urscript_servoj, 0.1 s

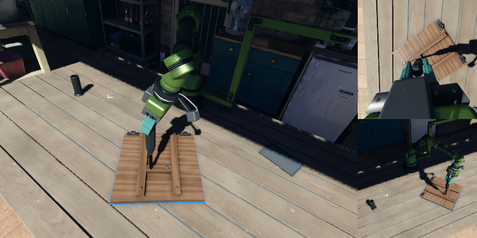R joints -19 34 11 68 -59 103 77, 471 141 222, 8 -36 -93, -97 -22 0, 29. Camera 792 431 593, -67 -40 -62, -57 82 8
servoj([-0.3390, 0.5924, 0.1867, 1.1845, -1.0347, 1.8023, 1.3456])
rq_move(176)

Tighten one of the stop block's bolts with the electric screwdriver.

servoj([-0.3359, 0.5943, 0.1900, 1.1987, -1.0272, 1.7818, 1.3606])
rq_move(255)
